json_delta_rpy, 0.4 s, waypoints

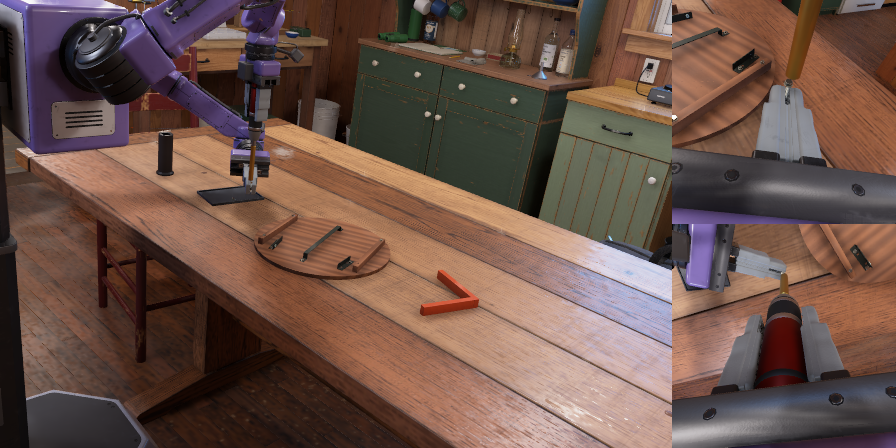R 473 -59 267, 0 0 -100, -1 -100 0, 31. L 480 -47 86, -49 -82 -29, -86 51 0, 2. Base. Camera -372 -1288 639, 62 68 -38, 76 -63 12

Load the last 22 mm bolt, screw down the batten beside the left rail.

{"right": {"position": {"x": -0.3, "y": 0.1, "z": 1.0}, "grip": 0.00}, "left": {"position": {"x": -2.9, "y": -1.3, "z": 3.7}, "grip": 0.04}}
